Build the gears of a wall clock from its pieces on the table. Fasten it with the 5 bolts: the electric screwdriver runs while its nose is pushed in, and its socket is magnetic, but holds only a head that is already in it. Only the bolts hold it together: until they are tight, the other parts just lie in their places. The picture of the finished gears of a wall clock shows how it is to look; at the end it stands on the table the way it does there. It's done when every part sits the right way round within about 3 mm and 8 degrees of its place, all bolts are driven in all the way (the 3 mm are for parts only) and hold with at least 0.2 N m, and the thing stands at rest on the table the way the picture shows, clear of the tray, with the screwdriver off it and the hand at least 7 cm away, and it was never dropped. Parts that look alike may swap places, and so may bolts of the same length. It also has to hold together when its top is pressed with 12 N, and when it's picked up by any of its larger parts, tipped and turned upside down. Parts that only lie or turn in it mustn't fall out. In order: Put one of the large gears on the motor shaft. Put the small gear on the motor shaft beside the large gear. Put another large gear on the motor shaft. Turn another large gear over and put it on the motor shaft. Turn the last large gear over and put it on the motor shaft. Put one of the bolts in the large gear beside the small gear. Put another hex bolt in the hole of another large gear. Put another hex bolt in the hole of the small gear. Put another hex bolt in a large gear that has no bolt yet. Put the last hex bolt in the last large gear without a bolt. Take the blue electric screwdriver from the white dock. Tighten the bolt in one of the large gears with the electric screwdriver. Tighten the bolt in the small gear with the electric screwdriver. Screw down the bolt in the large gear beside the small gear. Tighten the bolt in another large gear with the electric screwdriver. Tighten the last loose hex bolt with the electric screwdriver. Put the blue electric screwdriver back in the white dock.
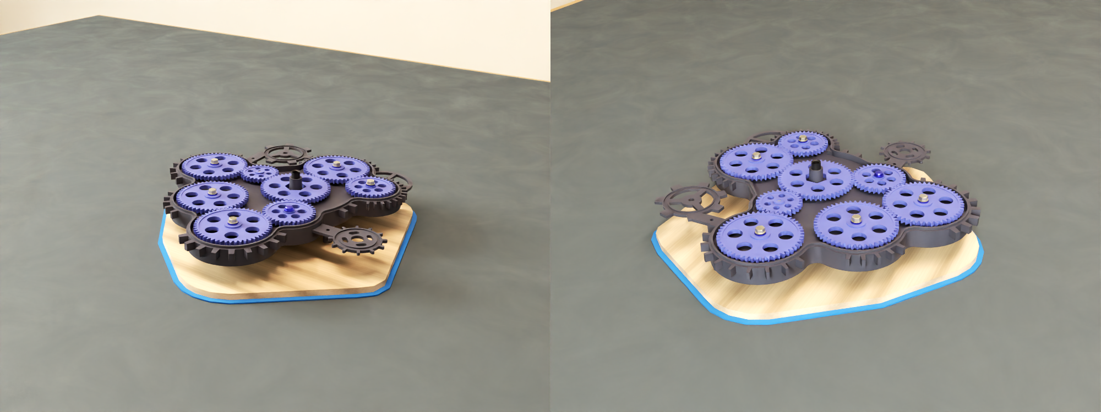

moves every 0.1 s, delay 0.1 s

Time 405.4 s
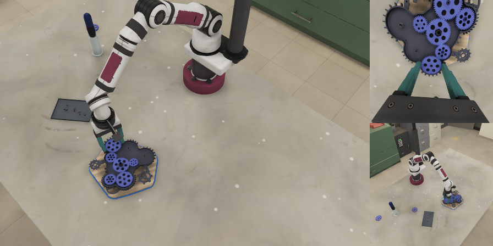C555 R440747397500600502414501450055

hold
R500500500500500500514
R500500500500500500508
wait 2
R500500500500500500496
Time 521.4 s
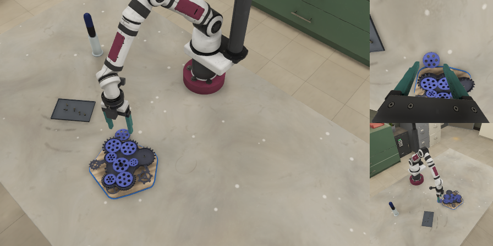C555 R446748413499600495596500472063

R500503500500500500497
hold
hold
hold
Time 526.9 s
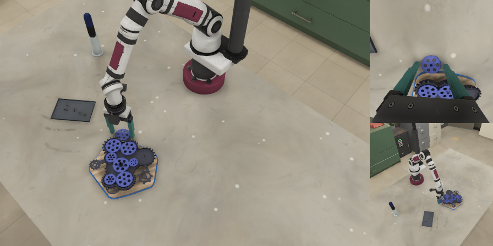C555 R446755413498600495596501474064

R500500500500500500496
hold
R500500500500500500496
hold
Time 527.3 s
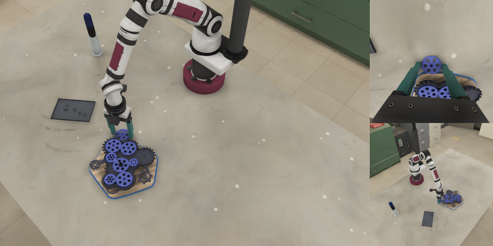C555 R446755413498600495596501474057

R500500500500500500496
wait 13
R501496503
R501491506
R501484506
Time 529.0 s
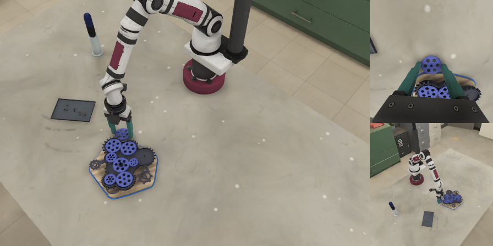C555 R446754413498600495596501474055

R501478505
R506474498501498500500
R512474488502494500500
R519479475503489499500
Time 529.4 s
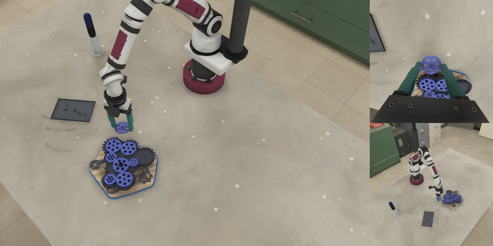C555 R448745414497600495597501476055

R525485465504486499500
R529492459504484499500
R531497457504483499500
R529503460503484499500
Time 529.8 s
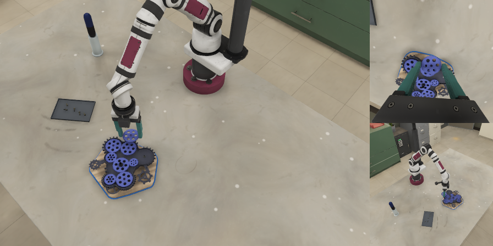C555 R458739399498600501600502495055

R526507465503486500500
R518511476502490500500
R510513487
R504511495499498500500
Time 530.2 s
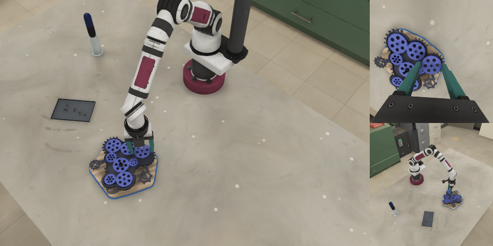C555 R467742387498600506599502513055

hold
hold
hold
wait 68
R500503500500500499500
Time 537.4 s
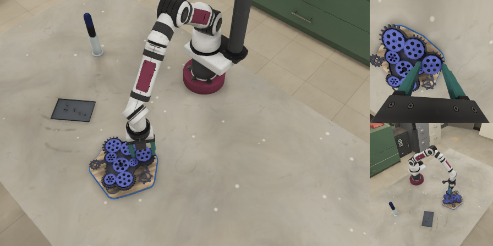C555 R468744387497600505599502514055

R501505500
R501505500
R501503500
R500503500
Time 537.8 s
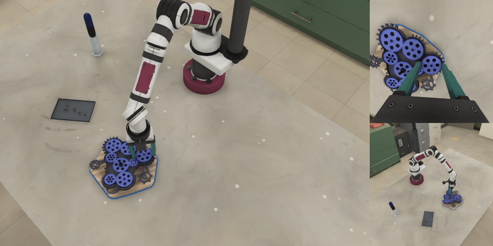C555 R468746387498600505599501514055

hold
hold
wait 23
R500501500501500500515
R500501500501500500508
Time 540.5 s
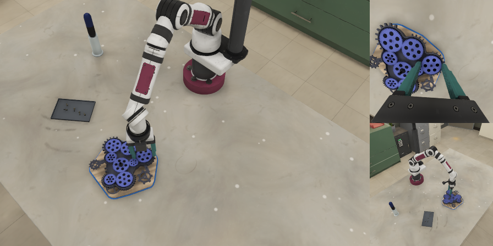C555 R468746387498600505599501514055

hold
R500500500500500500496
R500500501500501500497
hold
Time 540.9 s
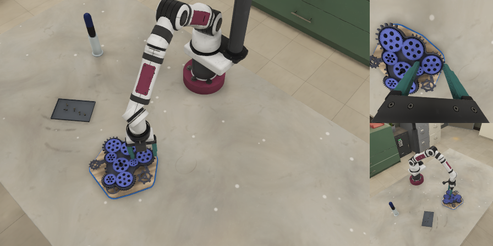C555 R468746387498600506599501514063

R500500500
R500498499
R500495499
R500492500
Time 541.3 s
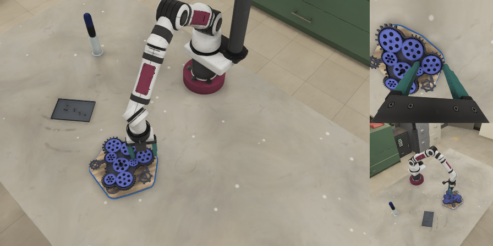C555 R468746387498600506599501513062

R501491500
R501494500
hold
hold
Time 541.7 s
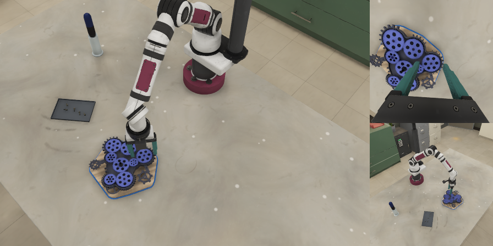C555 R468743387498600505599501513062

R500500500
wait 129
R500499500
R498494502
R495488504500499500496
R486487511499499499500
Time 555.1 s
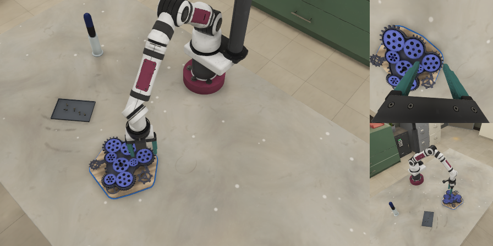C555 R468742387498600506599501513062

R475489519499499499500
R466492527499498499500
R461493532500498500496
R459495534500498500500
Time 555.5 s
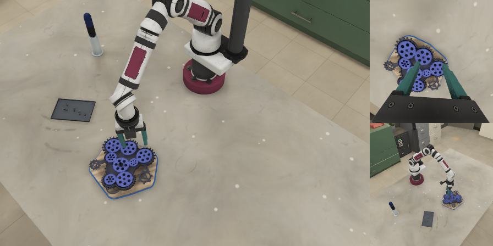C555 R461738392500600504599500514058

R458498534500498500496
R457502533500498500500
R457506532500498501496
R458508532500498501500
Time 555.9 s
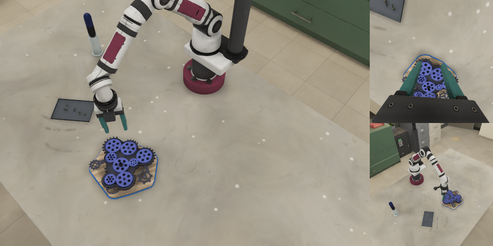C555 R445736406501600502598499517050

R458509533499497501496
R459511533
R459513533500498501496
R460516532500498501500
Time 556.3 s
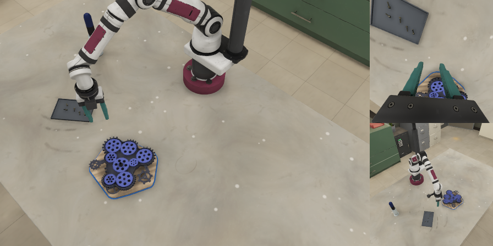C555 R425740421501600501598499521042

R460518531499498501496
R463519529499498501500
R467517525500498502496
R475513518
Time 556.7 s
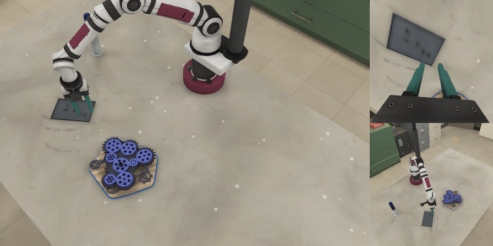C555 R411746432501600499597499523034

R484509512500499502496
R492505507
R497502503500500501496
hold
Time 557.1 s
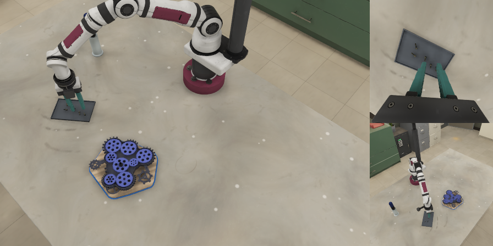C555 R402751439500600499597501525026

R499500500500500500496
hold
R500500500500500500496
hold
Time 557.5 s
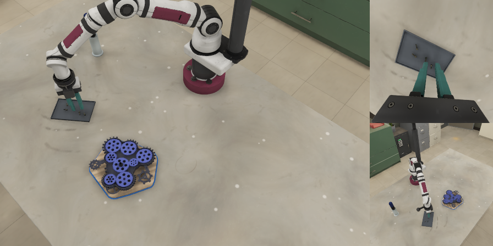C555 R402751440499600499597501525018

R500500499500500500496
hold
hold
hold
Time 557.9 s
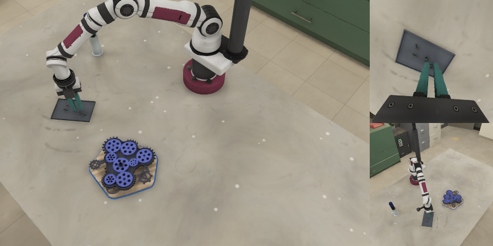C555 R402751439499600499597501525010

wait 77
R501503500
R501507500
R501509500500499500500
R500508500
R500507500
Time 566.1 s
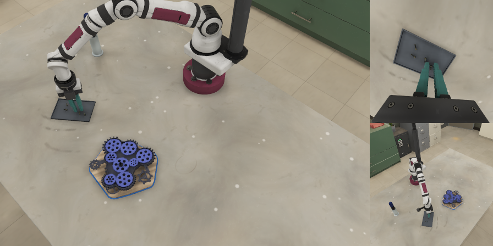C555 R402753439500600499597501526010

R500506500
R500504500
hold
hold
